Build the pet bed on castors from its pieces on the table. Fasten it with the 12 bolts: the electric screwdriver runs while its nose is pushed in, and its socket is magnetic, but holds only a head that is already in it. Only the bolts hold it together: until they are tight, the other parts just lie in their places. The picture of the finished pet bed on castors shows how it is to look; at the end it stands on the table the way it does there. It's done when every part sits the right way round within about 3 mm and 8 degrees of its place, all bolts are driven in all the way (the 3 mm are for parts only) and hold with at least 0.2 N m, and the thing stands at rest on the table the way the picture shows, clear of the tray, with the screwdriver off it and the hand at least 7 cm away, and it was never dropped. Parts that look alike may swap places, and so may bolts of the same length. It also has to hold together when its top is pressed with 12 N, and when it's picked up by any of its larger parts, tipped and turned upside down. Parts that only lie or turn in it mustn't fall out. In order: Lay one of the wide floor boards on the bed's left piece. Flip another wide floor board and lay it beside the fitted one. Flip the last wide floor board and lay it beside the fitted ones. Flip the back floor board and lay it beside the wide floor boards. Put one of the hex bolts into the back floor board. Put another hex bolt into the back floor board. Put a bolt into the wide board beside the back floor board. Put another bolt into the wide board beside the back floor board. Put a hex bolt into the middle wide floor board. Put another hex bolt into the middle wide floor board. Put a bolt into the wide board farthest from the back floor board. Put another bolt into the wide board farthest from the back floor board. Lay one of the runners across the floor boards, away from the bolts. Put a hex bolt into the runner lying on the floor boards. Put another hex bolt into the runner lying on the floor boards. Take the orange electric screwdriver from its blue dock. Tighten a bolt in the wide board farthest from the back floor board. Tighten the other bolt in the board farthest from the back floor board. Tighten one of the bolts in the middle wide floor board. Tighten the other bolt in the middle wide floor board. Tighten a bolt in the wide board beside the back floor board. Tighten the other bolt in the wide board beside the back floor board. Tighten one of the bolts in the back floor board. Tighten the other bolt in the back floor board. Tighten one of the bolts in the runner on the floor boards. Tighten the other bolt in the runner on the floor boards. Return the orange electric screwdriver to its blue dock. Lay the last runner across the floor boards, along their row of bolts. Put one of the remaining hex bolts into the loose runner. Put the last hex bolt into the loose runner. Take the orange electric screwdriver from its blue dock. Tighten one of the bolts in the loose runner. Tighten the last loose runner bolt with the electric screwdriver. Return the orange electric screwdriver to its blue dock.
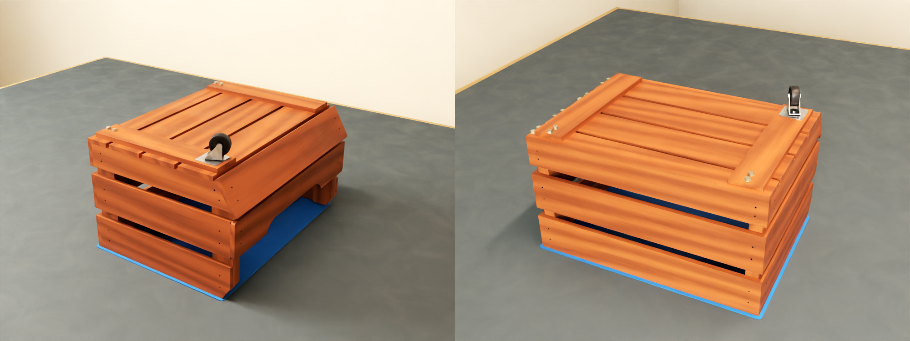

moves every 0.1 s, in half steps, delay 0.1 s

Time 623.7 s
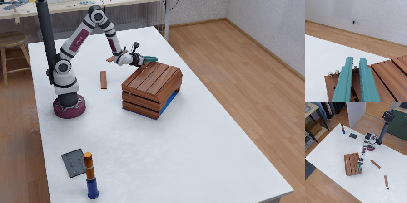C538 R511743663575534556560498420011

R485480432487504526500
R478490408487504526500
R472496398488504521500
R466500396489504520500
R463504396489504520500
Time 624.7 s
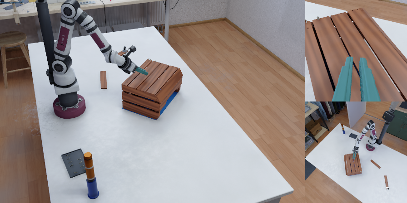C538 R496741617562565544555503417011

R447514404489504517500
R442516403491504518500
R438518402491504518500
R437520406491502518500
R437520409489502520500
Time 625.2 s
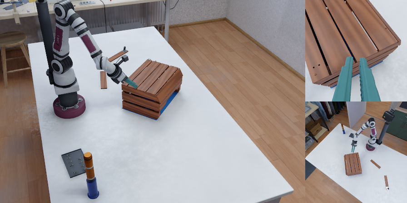C538 R481744590554576536552504415011

R436520410489504520500
R435522412489504520500
R433526414488504521500
R433530414488504521500
R435532412488502521500
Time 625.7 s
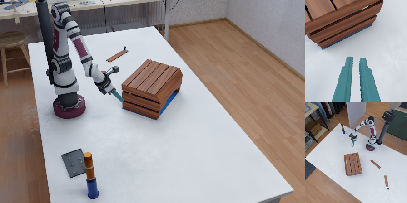C538 R466749569543585528549504413011

R435534412488502521500
R436536413488504521500
R439536413488504521500
R440538411490504522500
R439538413488504524500
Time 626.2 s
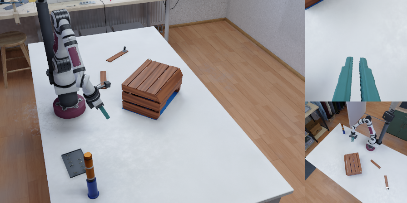C538 R449758544528594519546504411011

R438540417487504523500
R438542417487504523500
R437544419487504523500
R437548419486504524500
R439552423484504526500
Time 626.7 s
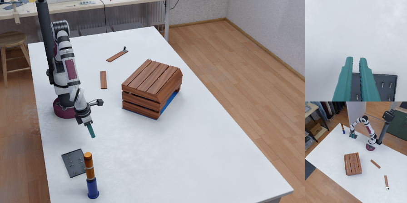C538 R434769522510599508542503409011

R444556432485504529500
R454560448483506530500
R469558468486504524500
R486548486490502515500
R495532496
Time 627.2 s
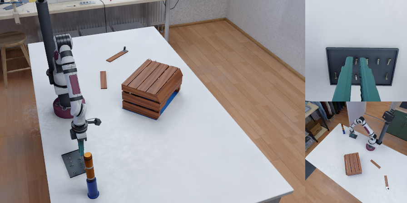C538 R424782511492600498538501408011

R497516500
hold
hold
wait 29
R501502498
R500508497
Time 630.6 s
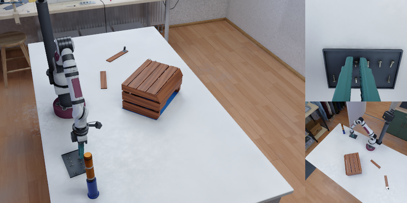C538 R424785511490599497538501408011

R500512497
R500514497
R500512500
R500508500
R500504500
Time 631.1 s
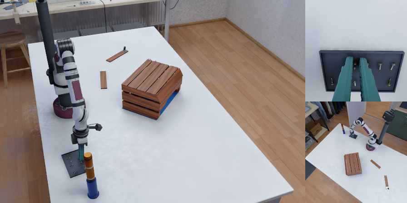C538 R424788510490599497538501407011

R500502500
hold
hold
R500500500500500500489
hold
hold
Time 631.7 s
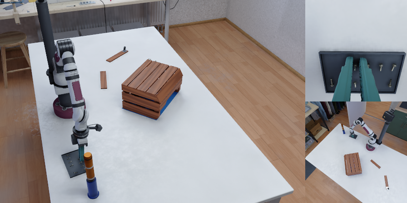C538 R424788510490599497538501407011

hold
R500498500
R500492500
R500488500
R500486500
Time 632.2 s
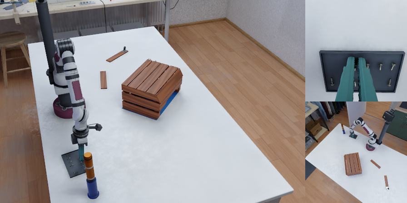C538 R424787510490599496538501408006

R500488500
hold
hold
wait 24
R500496500501498498500
R500490503505494497500
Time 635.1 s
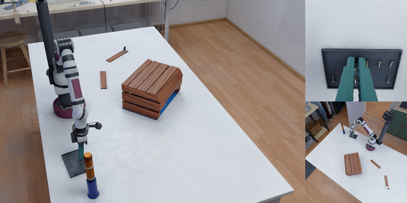C538 R424785510490599497538501407006

R507478511512490494500
R518468522519484489500
R534458540523480487500
R549452557527476486500
R559450570527476486500
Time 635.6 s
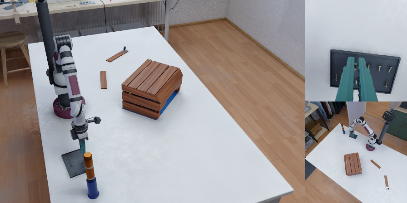C538 R429778516496600509550509414006

R560452579528478484500
R561454584527478486500
R559458586526480487500
R561458584524480486500
R562456583524480486500
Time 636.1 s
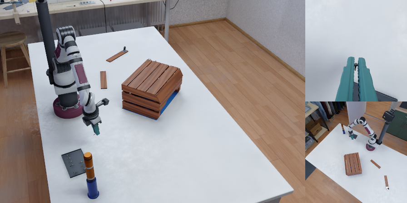C538 R442767535503596528566519427006

R562456586523482487500
R563458588524482489500
R561460590524482489500
R561462587523482487500
R562464586523482487500
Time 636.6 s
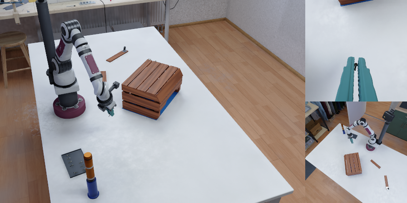C538 R459755559506588547580524445006

R566466584522482489500
R568470582522484489500
R568474585520486488500
R567476586520486488500
R567474586519484489500
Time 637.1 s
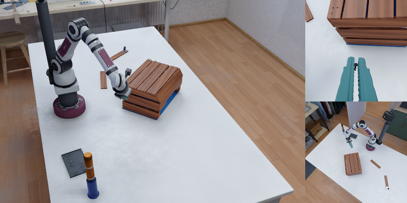C538 R476747581505578562589524462006

R564476587519486489500
R561476590519486489500
R560480591519486489500
R557482592517486491500
R556484593517488491500
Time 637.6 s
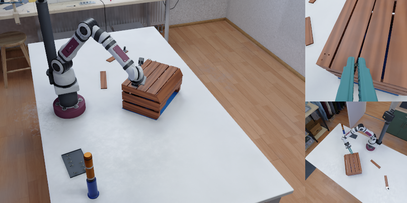C538 R490742601502569573595522477006

R554484592517488491500
R553486594519488489500
R552490598517488488500
R548492600519488489500
R543492601517486491500
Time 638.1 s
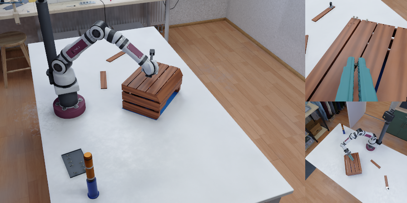C538 R503738626497558582598517492006

R540496601519484489500
R537498604520484488500
R533502600524484486500
R523506596526482487500
R515514574526480487500
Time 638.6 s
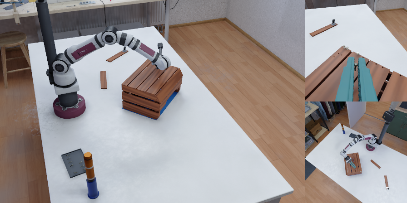C538 R512737652488544589599507510006

R508518547523482487500
R505522522517488491500
R503524510
R502520501
hold
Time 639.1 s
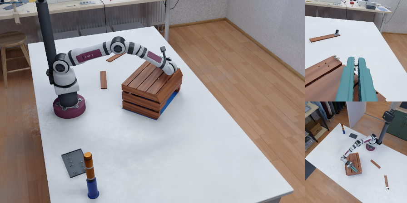C538 R514742663479530593597496523006

hold
hold
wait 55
R500502500
R499504502
R499504502
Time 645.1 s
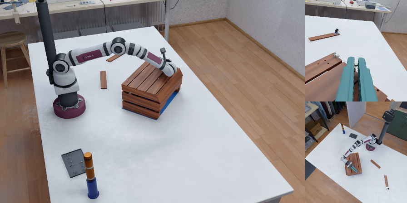C538 R514743663479530593597497523006

R499504502
hold
hold
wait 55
R500502500
R500504500
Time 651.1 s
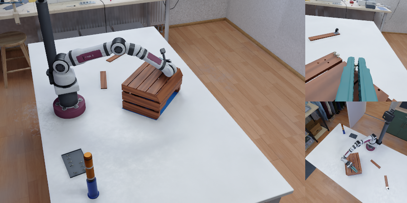C538 R514744663479530593597497523006

R500504500
R500504500
R500504500
R500506500
hold
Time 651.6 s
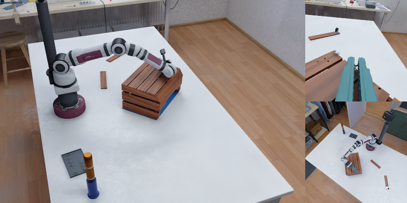C538 R514745663479530593597497523006

R500504500
R500504500
R500504500
hold
hold
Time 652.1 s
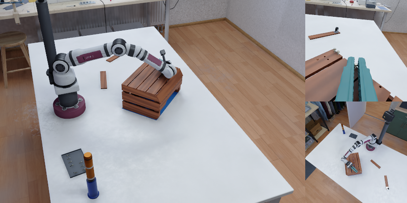C538 R514746663479530593597497523006

hold
hold
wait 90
R500500500500500500515
R500500500500500500505
hold
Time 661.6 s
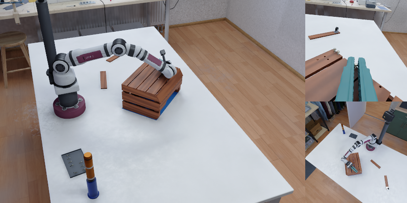C538 R514746663479531593597497523006

hold
hold
hold
R500498500
R500484500497500500500
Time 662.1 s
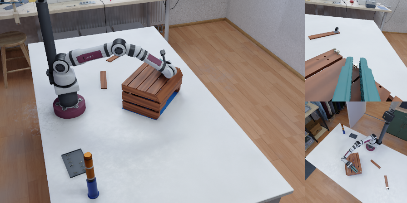C538 R514746663479531593597497523011

R499472494493504502500
R496472479488510506500
R493480461480516509500
R484488433476520511500
R477492410476520511500
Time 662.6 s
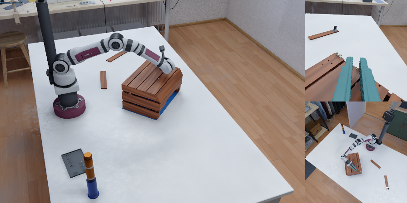C538 R513741658485540591599503515011

R473494399477516513500
R469496398478514511500
R463500399480514509500
R459502401481512508500
R456506401483512509500
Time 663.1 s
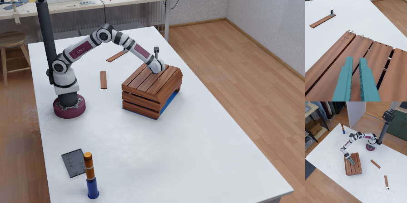C538 R507739634495554584599512499011

R454508404483510509500
R452510406483510509500
R451512404483510509500
R450512406483512509500
R447512406483512509500
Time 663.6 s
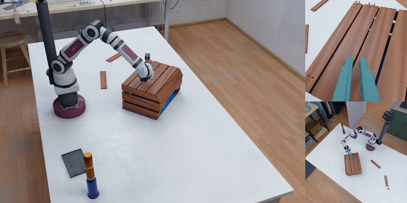C538 R495741609500565576597517485011

R443514408483512509500
R439518410481512511500
R436520410481512511500
R436520410481512511500
R435522412481512511500
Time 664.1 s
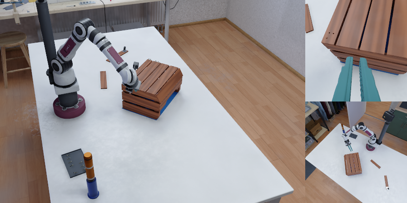C538 R479746583504576564593521469011

R437522412480512509500
R437524412478514511500
R436526410478514511500
R435530412478514511500
R437532412478514511500
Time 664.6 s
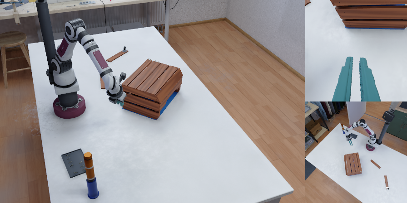C538 R465751563505586552587521456011

R440534411478516511500
R442536410478516511500
R443538408477516513500
R443538408476516511500
R442538413476516511500
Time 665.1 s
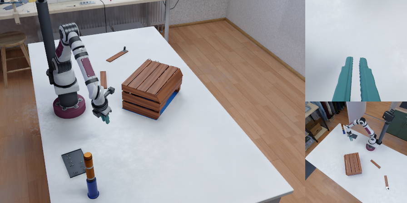C538 R450760540504593535578519440011

R441540414476516511500
R439542413474518513500
R439546416474518513500
R440554421472520513500
R447560429470522515500
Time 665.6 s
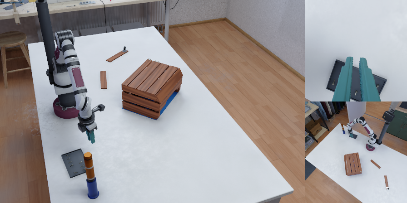C538 R435770518499599516566513426011

R460558448472520513500
R476552466476518511500
R491542483482512506500
R498532493489506504500
R498520499
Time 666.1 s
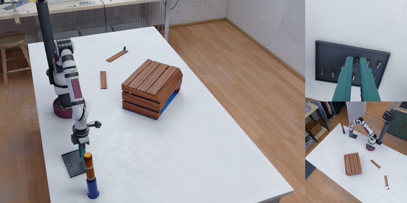C538 R426783506491600497552502415011

hold
hold
hold
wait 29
R501500498
R501502498
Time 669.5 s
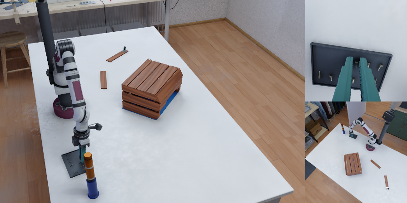C538 R426786506490599495551501414011

R502506497
R501510498
R503512500
R502510501
R500506500
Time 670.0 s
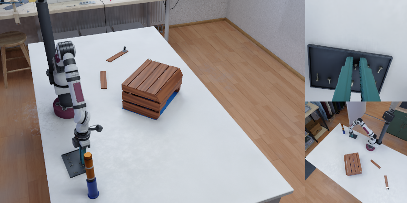C538 R427788506490599495551501414011

hold
hold
R500502500500500500489
hold
hold
hold
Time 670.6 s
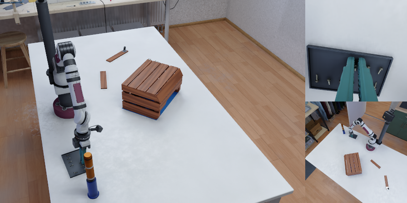C538 R426788506490599495551501414006

hold
R498496499
R500490497
R500486497
R500486500
R499490502
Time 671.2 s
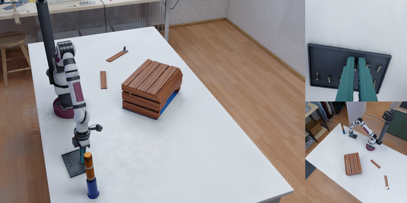C538 R426787505490599495551500414006

hold
R500498500
hold
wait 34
R503492502502500497500
R505482507506500492500
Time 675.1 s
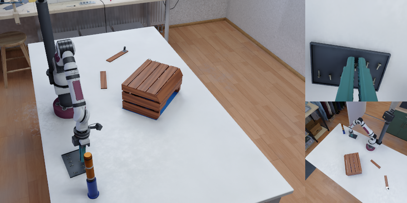C538 R426785506490599495551501414006

R519468521511498486500
R536456542516496480500
R551448558517496475500
R559448570520496475500
R563450578519496477500
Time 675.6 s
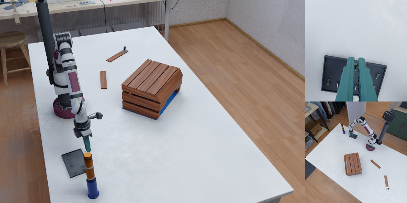C538 R436774517507599507554502416006

R565454585517498478500
R567456589516498480500
R568458591518496481500
R566458591518496481500
R563460588516498480500
